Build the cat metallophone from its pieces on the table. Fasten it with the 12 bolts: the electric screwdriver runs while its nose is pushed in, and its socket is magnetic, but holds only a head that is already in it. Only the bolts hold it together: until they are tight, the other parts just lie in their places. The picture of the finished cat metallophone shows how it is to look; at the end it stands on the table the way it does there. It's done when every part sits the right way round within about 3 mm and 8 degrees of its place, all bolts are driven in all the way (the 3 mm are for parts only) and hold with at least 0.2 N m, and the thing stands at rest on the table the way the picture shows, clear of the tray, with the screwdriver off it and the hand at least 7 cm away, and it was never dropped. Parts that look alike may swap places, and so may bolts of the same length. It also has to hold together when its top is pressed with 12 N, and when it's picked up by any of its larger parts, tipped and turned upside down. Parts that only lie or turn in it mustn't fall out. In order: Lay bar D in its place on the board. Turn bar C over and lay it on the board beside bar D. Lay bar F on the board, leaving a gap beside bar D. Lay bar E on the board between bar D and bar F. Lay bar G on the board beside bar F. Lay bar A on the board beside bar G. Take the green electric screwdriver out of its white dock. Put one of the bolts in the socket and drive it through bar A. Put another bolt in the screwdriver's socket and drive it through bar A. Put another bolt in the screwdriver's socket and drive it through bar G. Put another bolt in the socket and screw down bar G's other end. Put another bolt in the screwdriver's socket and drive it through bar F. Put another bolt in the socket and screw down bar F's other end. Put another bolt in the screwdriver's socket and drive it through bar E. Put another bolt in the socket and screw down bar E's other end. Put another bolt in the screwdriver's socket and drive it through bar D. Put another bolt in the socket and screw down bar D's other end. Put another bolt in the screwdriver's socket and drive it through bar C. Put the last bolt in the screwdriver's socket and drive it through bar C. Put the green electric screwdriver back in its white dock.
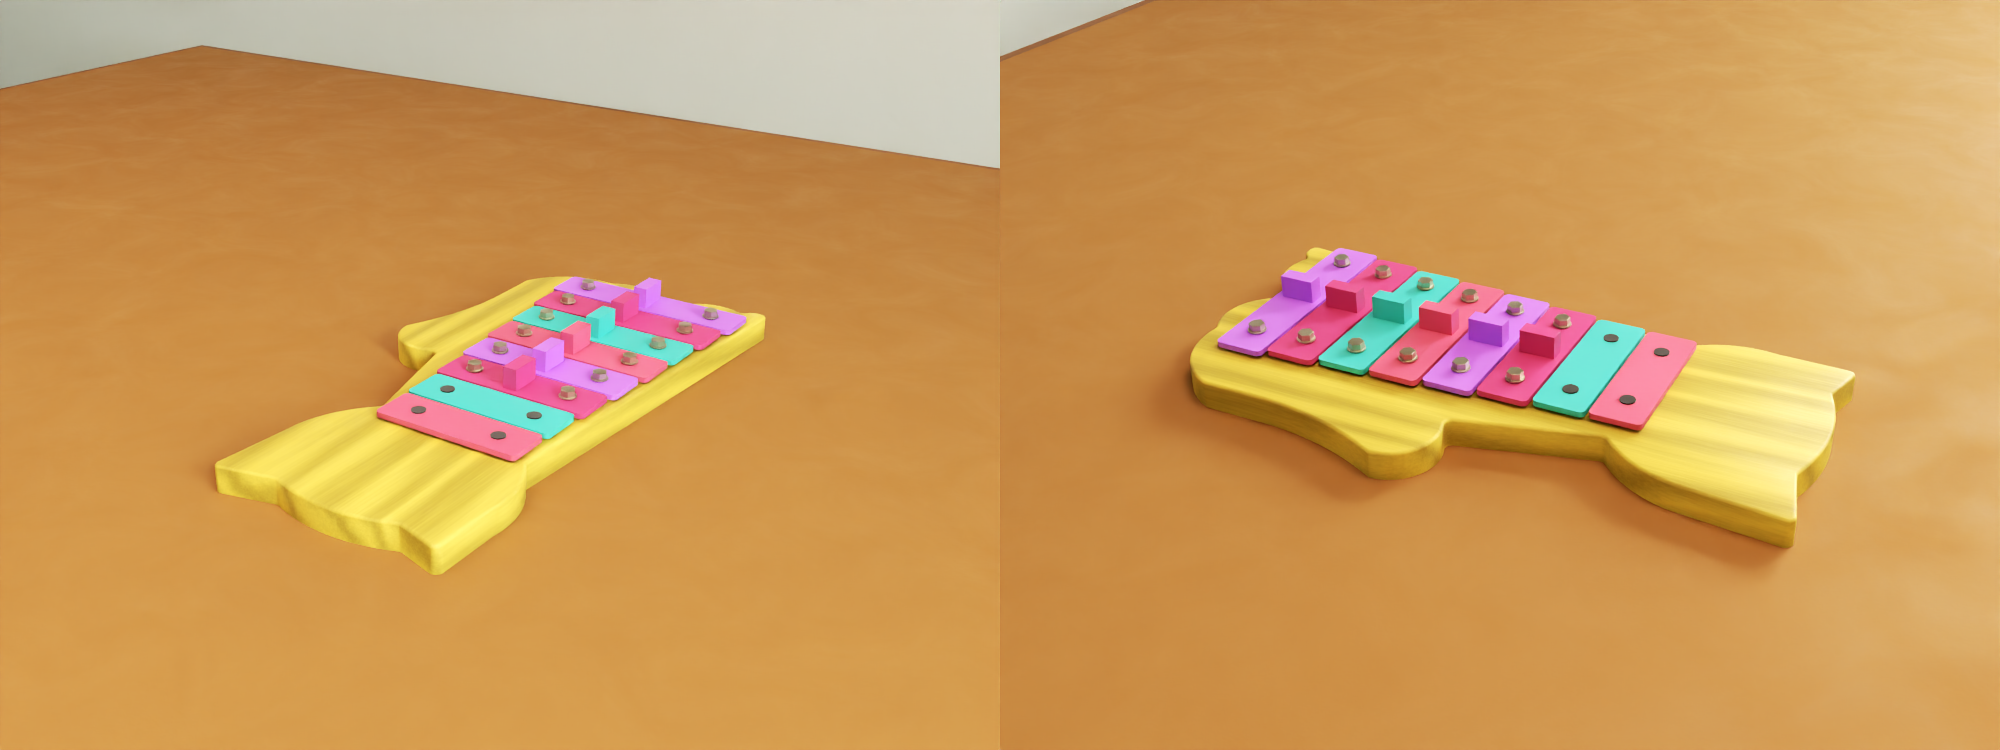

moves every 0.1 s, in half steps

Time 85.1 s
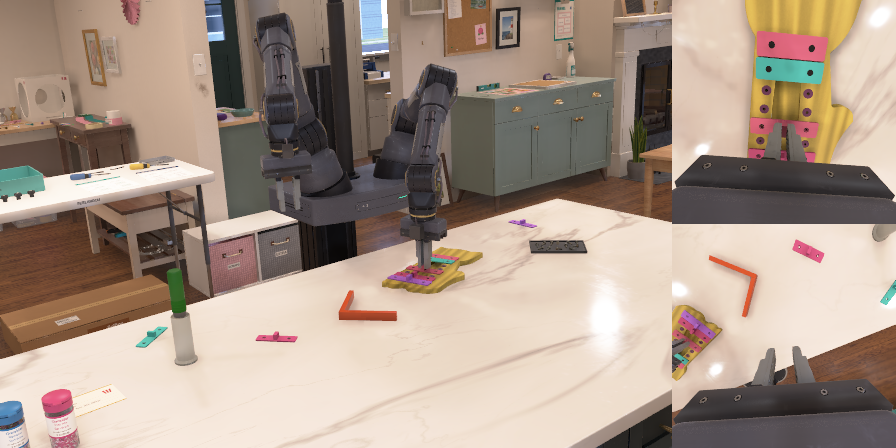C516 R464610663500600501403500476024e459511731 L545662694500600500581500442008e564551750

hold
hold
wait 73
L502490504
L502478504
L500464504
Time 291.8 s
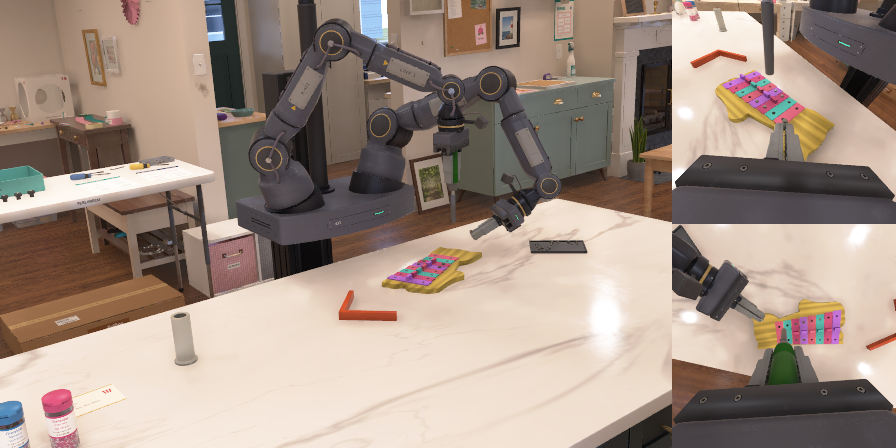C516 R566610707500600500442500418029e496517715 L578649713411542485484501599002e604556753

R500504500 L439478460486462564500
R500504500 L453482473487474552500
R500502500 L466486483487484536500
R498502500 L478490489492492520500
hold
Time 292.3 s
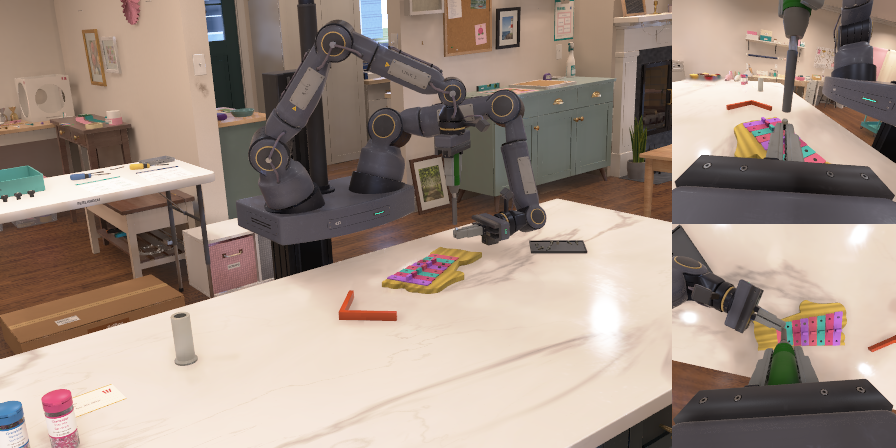C516 R567611707500600500442500418029e497517715 L567645706407500462462499593002e611573758

R496500500
hold
hold
R498498500
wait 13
R498500502
R498504500
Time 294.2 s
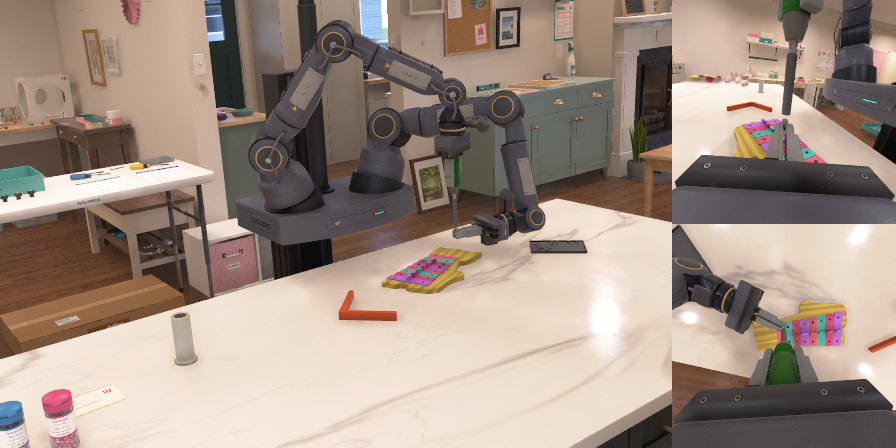C516 R567612706500600500442500418029e497518715 L567645706407500462462500593002e611573758

R498508500
R498508500
R498506502
R500502502
R500500502
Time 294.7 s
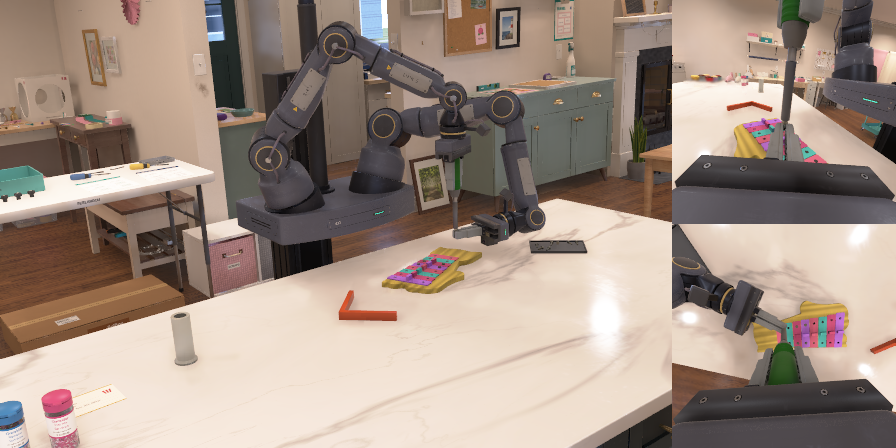C516 R567614707500600500442500418029e498519715 L567645706407500462462499593002e611573758

R500500502
R502500502
R502500504
R502500502 L496496500500500498500
R500500502 L496496500504500488500
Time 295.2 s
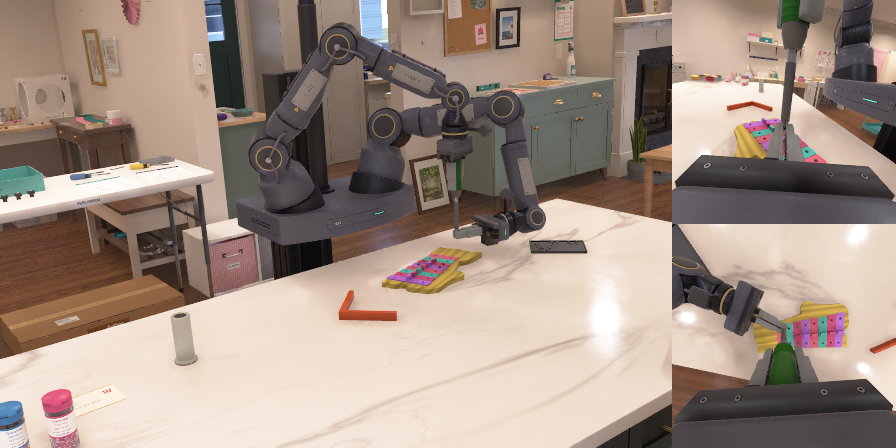C516 R568614707498600500442499418029e499519715 L567645706408501462462500592002e611572758

L498498502509500478500
R498500502 L498498502511500476500
R498500500 L498498502509500478500
R498502500 L498498500
R498506500
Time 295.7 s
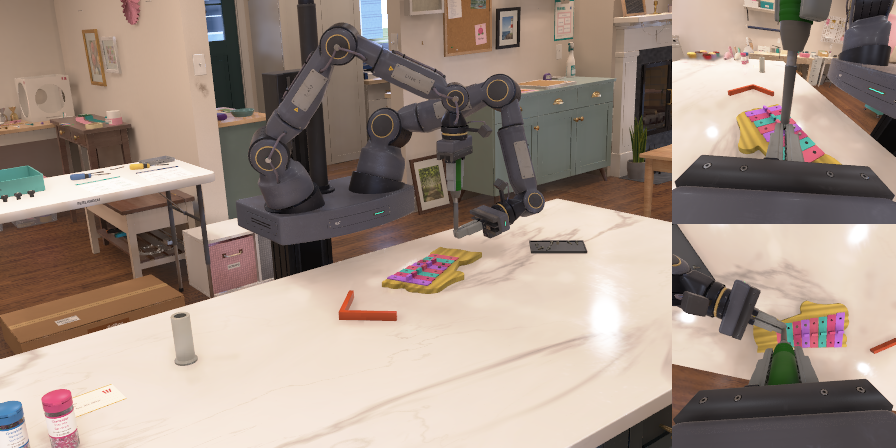C516 R568615707499600500442499418029e499519715 L567645706410521462462500592002e608561757

R498508502 L496498500500500500500
R496506502
R498506502 L496494500
R498504500
R498500500
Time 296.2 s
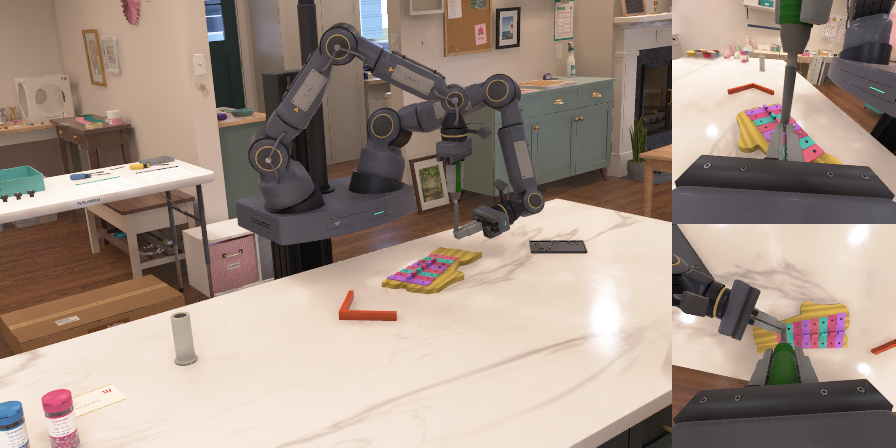C516 R568616707499600500442499418029e499519715 L567646706410521462462500592002e608561757

R498496502
hold
R498500502
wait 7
L496498500500500500514
L496498500500500500511
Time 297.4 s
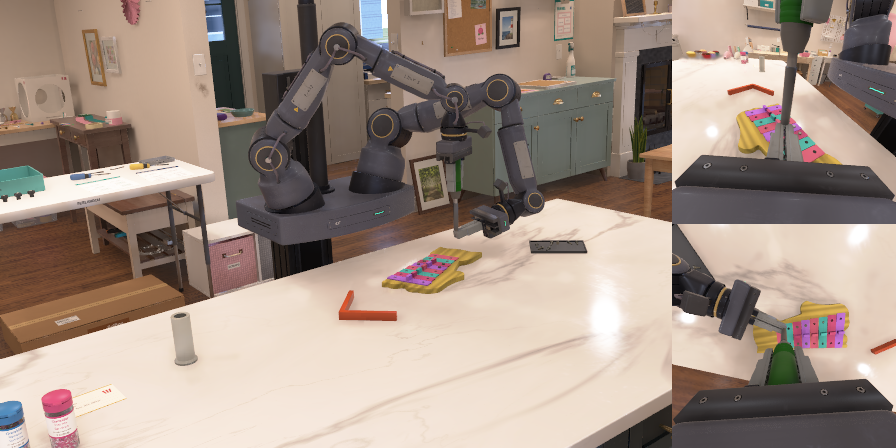C516 R568615707499600500442499418029e499519715 L567645706410521463462500592001e608561757

hold
hold
hold
hold
L500498502
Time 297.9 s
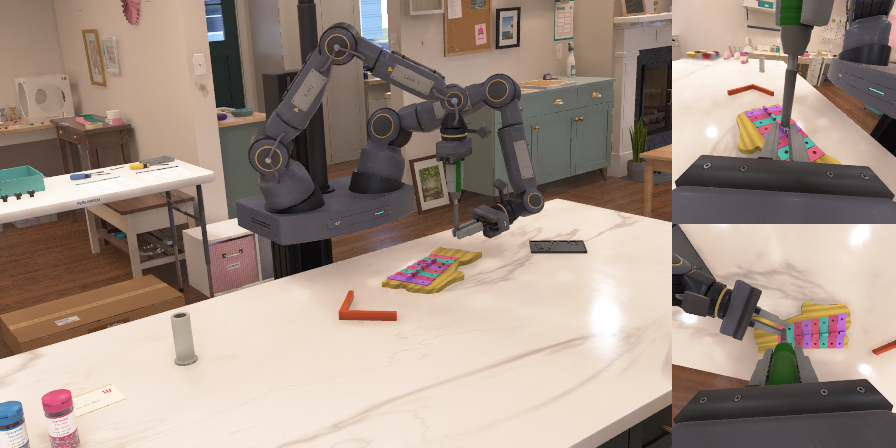C516 R568615707500600500442500418029e499519715 L567645706410521463462500592012e608561757

R494494498 L504500504
R492492496 L510500506
R484490494 L522500513502504492500
R474490491 L538500519506508482497
R458496485 L551500525509514468507
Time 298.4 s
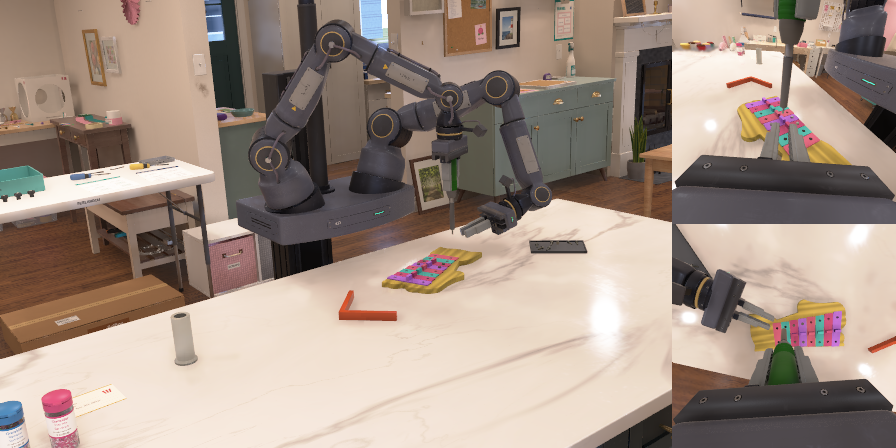C516 R564614705500600500442500418029e496517714 L574646710410530467466500594012e607559758

R442504483 L563502532511524454500
R430516482 L571504538511536442500
R420528482 L579504542510548434500
R424536482 L579506542504558436500
R432540484 L579506540498568438500
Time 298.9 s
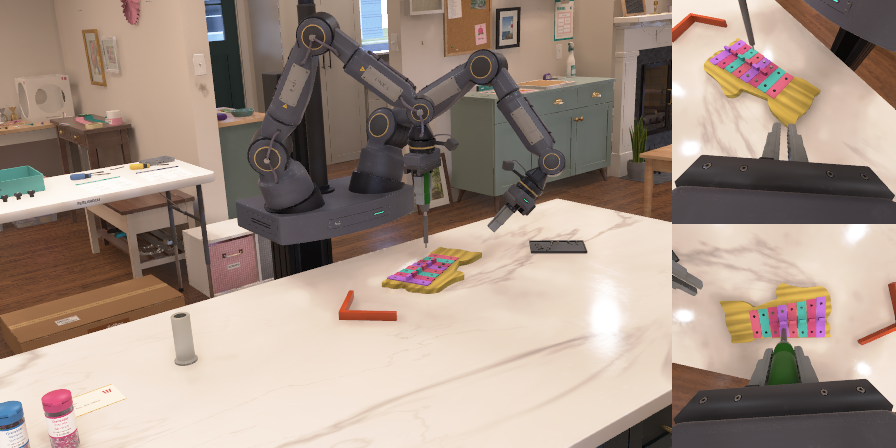C516 R545622700500600500442500418029e486512710 L595647720435576503509503600009e597543753

R452538489 L573508538491572446500
R470530491 L571510532485574454500
R482522496 L571514530481580460500
R492514500 L567516528479582467500
L563516524477584473500
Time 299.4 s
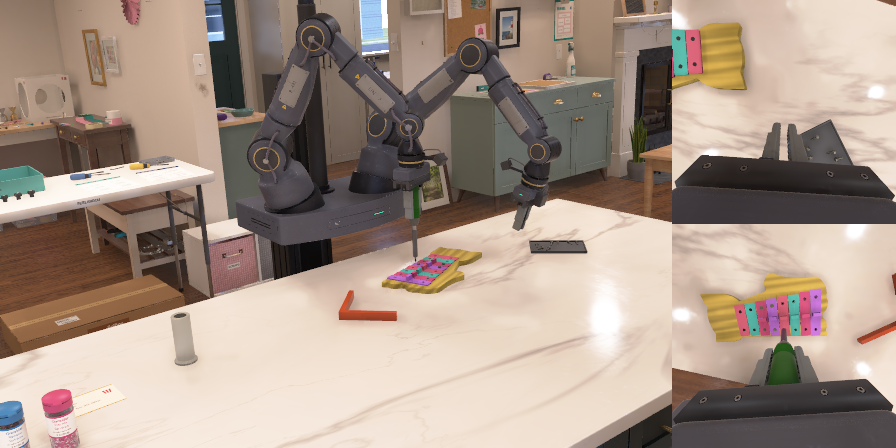C516 R539629698500600500442500418029e486513708 L615651729479596519574503567009e591535752

L558514519477584479500
L556514517476584487500
L554514515478584491500
L552516517480586496500
R498498500 L548518515484588500500
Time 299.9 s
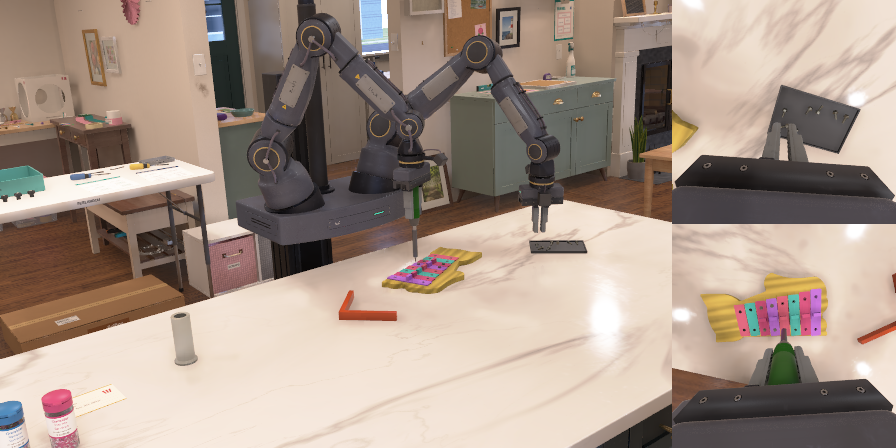C516 R539629698500600500442500418029e486513708 L630656733499600506600502492009e596535764

L540520515488578500500
L532522513492566500500
L522524509494548500500
L514522506496530500500
L506516504498516500500
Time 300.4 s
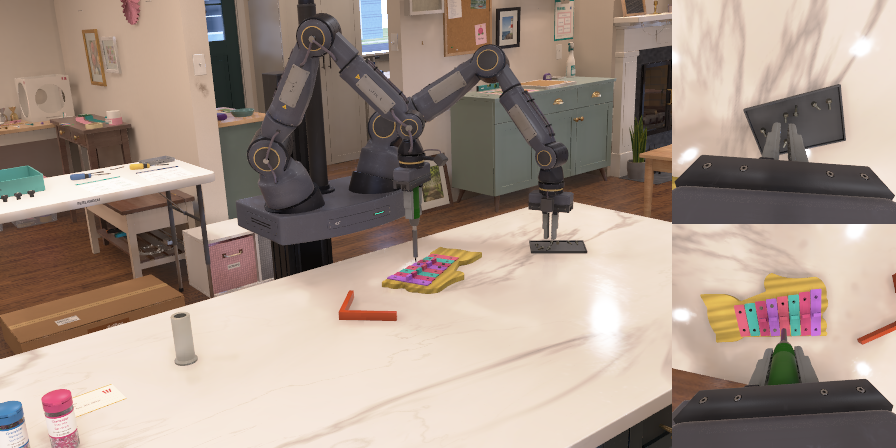C516 R540629698500600500442500418029e486513708 L638662736499600500585500447009e604542772

L500508500
L498504500
hold
hold
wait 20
R496500502
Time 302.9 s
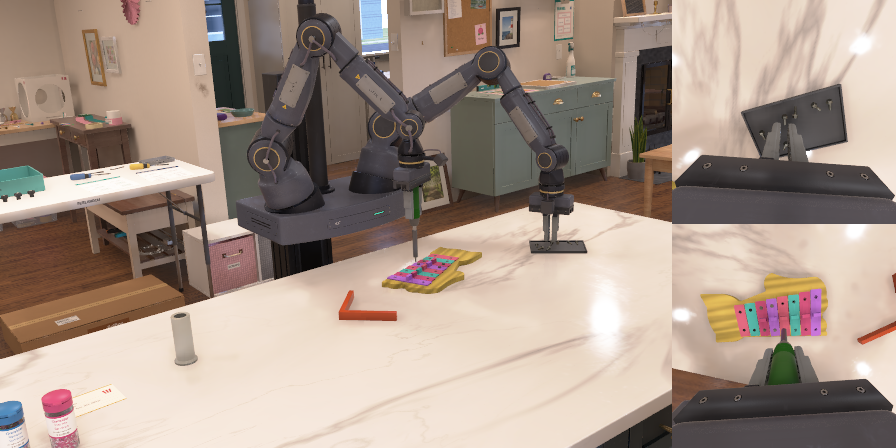C516 R540629698500600500442500418029e486513708 L638663736500600500584500446009e604544772

R492504504
R490508504
R492506504
R492506502
R490508502
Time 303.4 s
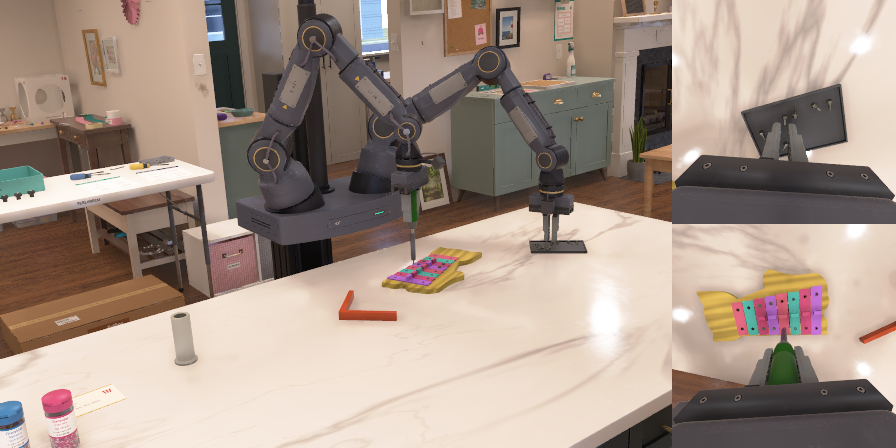C516 R538631699500600500442500418029e487513708 L638663736500600500584500446009e604544772

R490508502
R494506500
R498506500
R498506500
R498498500
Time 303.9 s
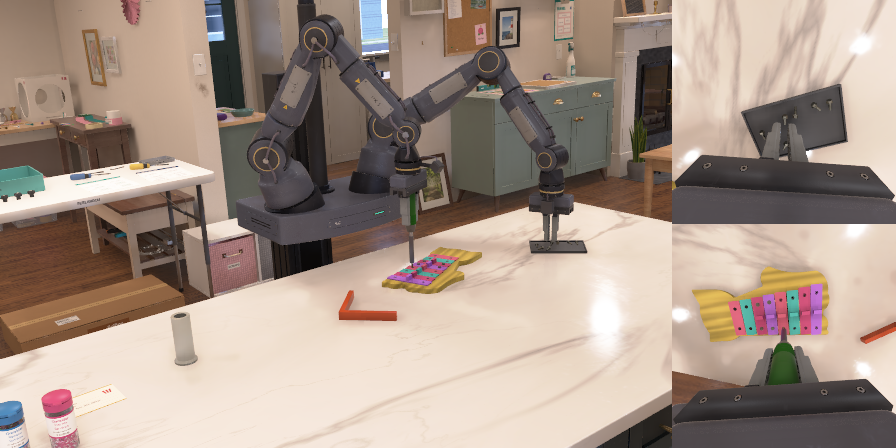C516 R537633699499600500442500418029e488514708 L638663736500600500584500446009e604544772

hold
hold
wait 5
R500500502
R502500502
hold
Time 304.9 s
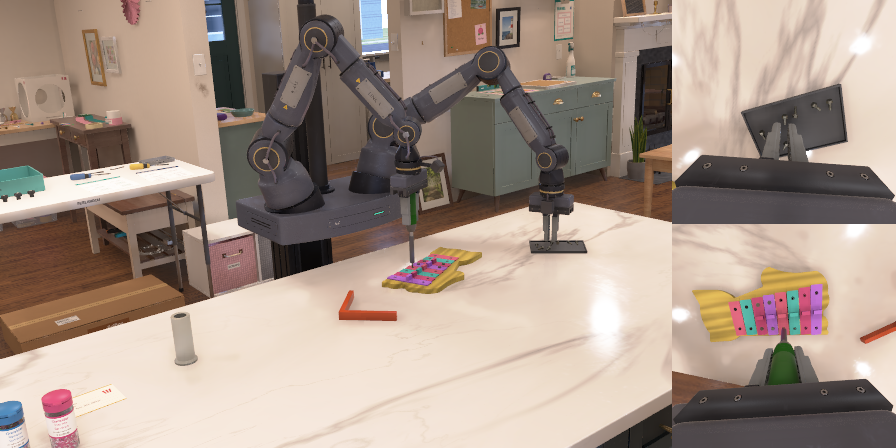C516 R538633699499600500442500418029e488514708 L638663736500600500584500446009e604544772

R498502502
hold
R494498500
R496496498
hold
